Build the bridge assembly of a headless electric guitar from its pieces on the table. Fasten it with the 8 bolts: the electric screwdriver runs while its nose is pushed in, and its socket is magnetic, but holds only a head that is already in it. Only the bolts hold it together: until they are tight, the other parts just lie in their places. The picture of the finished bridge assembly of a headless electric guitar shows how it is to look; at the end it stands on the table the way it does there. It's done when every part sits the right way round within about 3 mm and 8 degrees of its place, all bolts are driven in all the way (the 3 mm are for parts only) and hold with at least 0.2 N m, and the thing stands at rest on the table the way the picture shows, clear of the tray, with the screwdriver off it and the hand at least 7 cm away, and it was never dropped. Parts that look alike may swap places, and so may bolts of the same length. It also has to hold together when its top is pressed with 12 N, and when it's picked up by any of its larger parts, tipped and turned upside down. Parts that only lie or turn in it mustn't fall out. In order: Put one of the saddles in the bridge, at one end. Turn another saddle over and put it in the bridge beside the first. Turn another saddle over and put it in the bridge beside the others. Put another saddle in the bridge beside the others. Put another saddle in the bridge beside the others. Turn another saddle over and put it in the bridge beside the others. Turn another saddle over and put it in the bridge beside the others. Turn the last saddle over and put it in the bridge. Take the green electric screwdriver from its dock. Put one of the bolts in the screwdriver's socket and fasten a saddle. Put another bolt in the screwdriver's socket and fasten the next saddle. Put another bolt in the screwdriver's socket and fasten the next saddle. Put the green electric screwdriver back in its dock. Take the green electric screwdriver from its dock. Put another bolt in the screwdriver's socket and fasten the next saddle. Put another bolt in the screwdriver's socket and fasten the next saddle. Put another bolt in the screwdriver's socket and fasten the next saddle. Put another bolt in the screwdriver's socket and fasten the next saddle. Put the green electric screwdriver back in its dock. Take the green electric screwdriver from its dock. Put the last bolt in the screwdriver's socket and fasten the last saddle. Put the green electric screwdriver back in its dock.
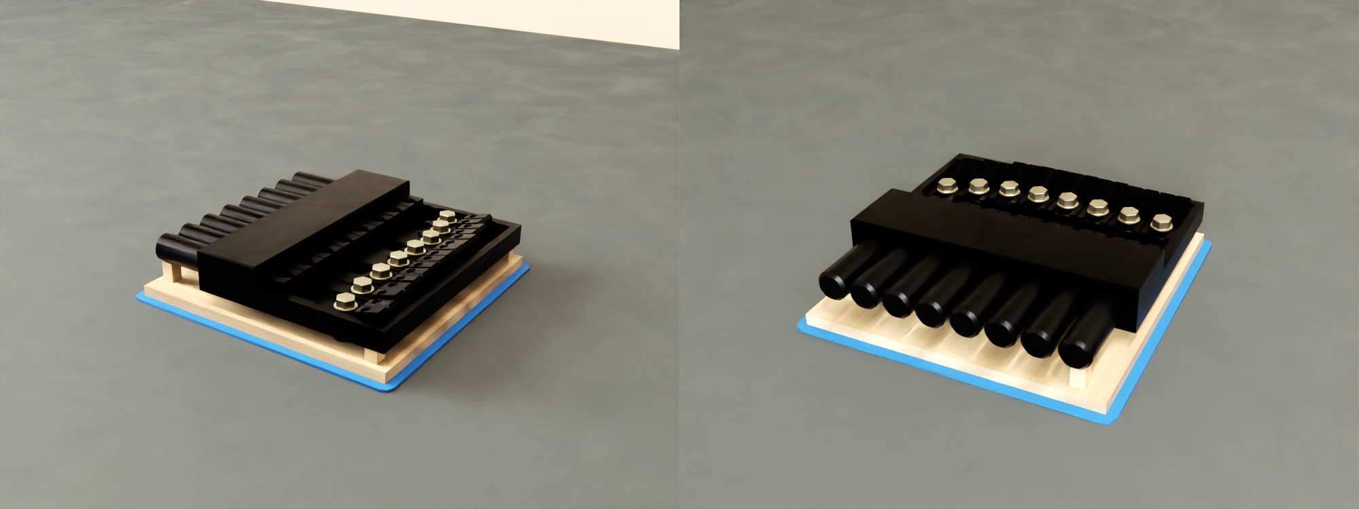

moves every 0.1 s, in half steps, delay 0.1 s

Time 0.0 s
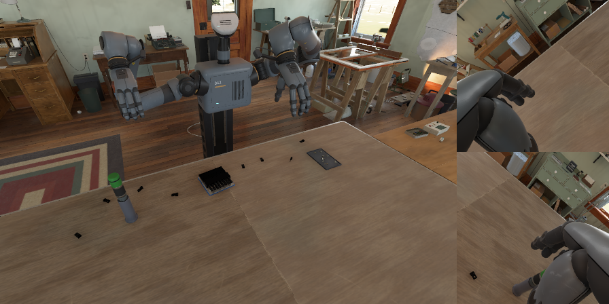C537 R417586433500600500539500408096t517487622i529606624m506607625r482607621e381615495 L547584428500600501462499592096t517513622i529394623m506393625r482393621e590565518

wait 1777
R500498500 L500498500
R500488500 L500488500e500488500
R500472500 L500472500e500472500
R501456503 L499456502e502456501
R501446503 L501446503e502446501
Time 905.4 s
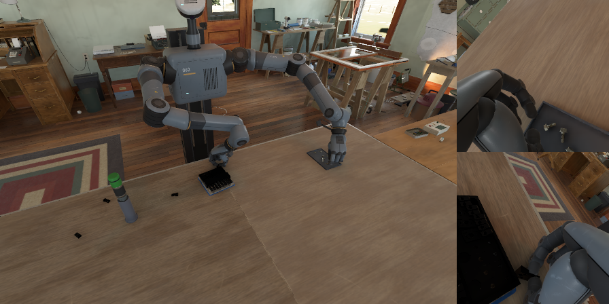C537 R484679461500600499413500549000t517537608i524551609m506544565r487542558e430597442 L619674460500600500514500599005t517469608i525439609m506456575r487460567e585585549

R513500506500526500500
R513500506500526500500t502503498
R511500505500526500500
R514500504501528498500
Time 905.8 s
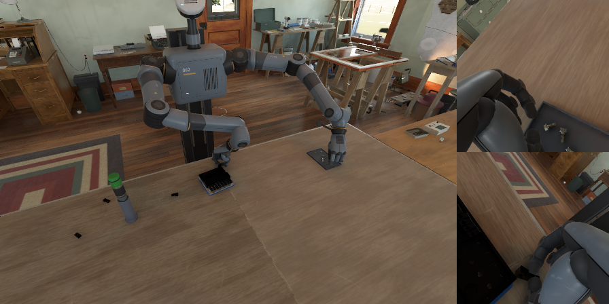C537 R487679463499600499424500564000t517537608i524551609m506544565r487542558e429599442 L619674460500600500514500599005t517469608i525439609m506456575r487460567e585585549

R516500503501530498500e496500498
R516500503500530500500t501503499
R514500504500530500500
R514500502500530500500
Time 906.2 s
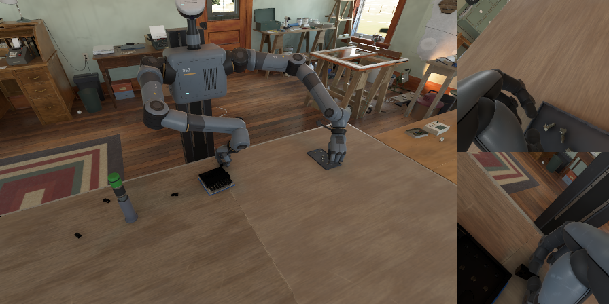C537 R490679464499600499439500579000t518537607i524551609m506544565r487542558e429599442 L619674460500600500514500599005t517469608i525439609m506456575r487460567e585585549

R514500502501530498500
R516500503501532498500
R516500503500532500500
R515500500500532500500
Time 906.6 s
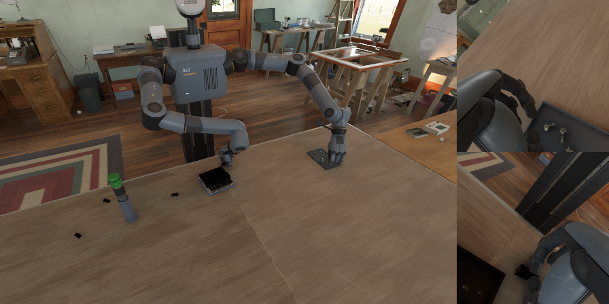C537 R493679465500600500459500591000t518537607i524551609m506544565r487542558e426601442 L619674460500600500514500599005t517469608i525439609m506456575r487460567e585585549

R513500499500534500500
R513500499501534498500e486498498
R515500500501534498500
R513500499500534500500
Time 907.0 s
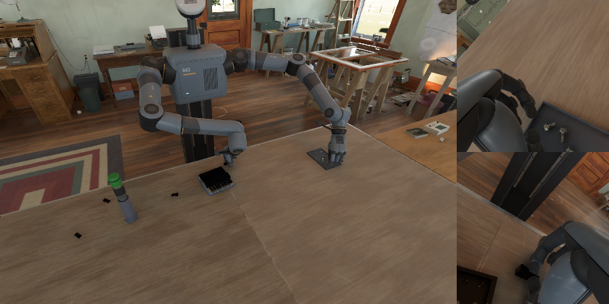C537 R497679465499600500483500599000t518537607i524551609m506544565r487542558e424601442 L619674460500600500514500599005t517469608i525439609m506456575r487460567e585585549

R513500499500536500500
R512498499501536498500
R509498500501536498500
R510500498500536500500
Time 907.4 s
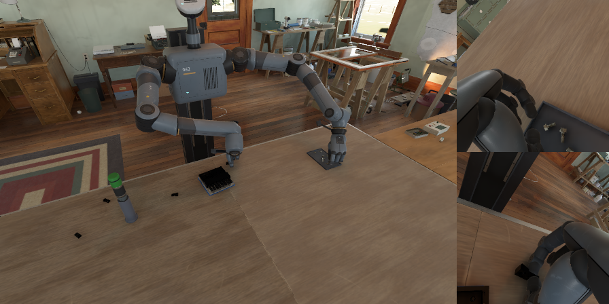C537 R500679465500600500509500600000t518537607i524551609m506544565r487542558e420602442 L619674460499600500514500599005t517469608i525439609m506456575r487460567e585585549

R512500499500538500500t500503499e478496495
R510500498500538500500
R508500497500536500500
R509500495501538498500t501504499
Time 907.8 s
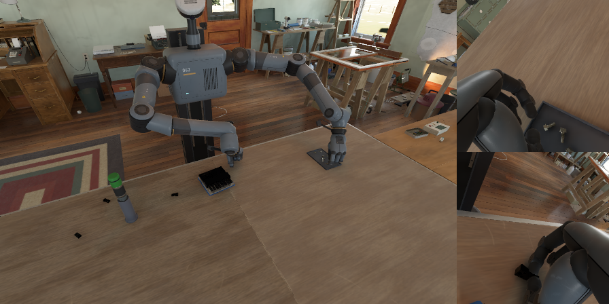C537 R502679465499600500536500593000t517537607i524551609m506544565r487542558e415602441 L619674460499600500514500599005t517469608i525439609m506456575r487460567e585586549

R507500494501538498500
R506500492500538500500
R503500493498534499500t500502499i500497499
R502502496t500500499i500499500
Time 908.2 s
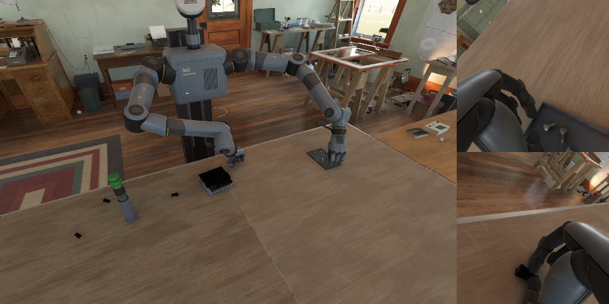C537 R504679463499600501561500579000t517537608i524551609m506544565r487542558e409602441 L619674460500600500514500599005t517469608i525439609m506456575r487460567e585585549

Rt500499500i500501500
R500500500500500500500t500498500i500502500
Rt500497500i500503499
Rt500496500i500505500m500500501r500500501
